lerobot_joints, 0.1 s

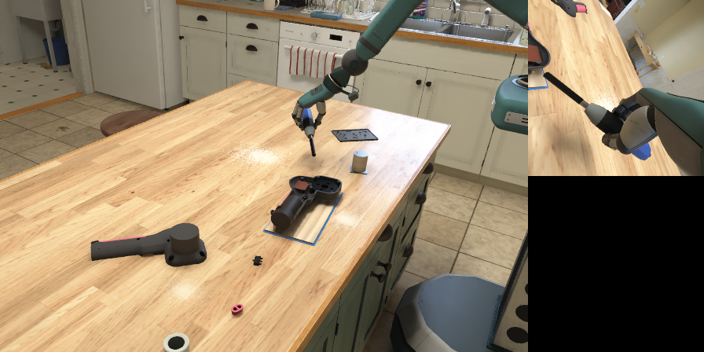R joints -20 49 99 -6 -17, 638 218 126, 10 -15 -98, 83 56 0, 21, tips 15 27 124, 24 64 125, 6 64 124. Torso joints 698. Base. Camera 85 1429 653, 44 -76 -47, -85 -52 4
{"j1.pos": -20.2, "j2.pos": 49.3, "j3.pos": 98.7, "j4.pos": -6.3, "j5.pos": -17.1, "grip.pos": 22, "thumb_x.pos": 15.4, "thumb_y.pos": 27.1, "thumb_z.pos": 123.8, "index_x.pos": 23.8, "index_y.pos": 63.6, "index_z.pos": 124.8, "middle_x.pos": 6.3, "middle_y.pos": 63.6, "middle_z.pos": 124.2, "t1.pos": 697.8, "forward.pos": 0.0, "left.pos": 0.0, "turn_left.pos": 0.0}

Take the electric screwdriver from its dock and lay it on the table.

{"j1.pos": -15.6, "j2.pos": 53.0, "j3.pos": 95.7, "j4.pos": -6.5, "j5.pos": -10.1, "grip.pos": 7, "thumb_x.pos": 17.3, "thumb_y.pos": 53.8, "thumb_z.pos": 114.9, "index_x.pos": 21.5, "index_y.pos": 48.5, "index_z.pos": 119.5, "middle_x.pos": 6.0, "middle_y.pos": 50.6, "middle_z.pos": 118.5, "t1.pos": 697.9, "forward.pos": 0.0, "left.pos": 0.0, "turn_left.pos": 0.0}
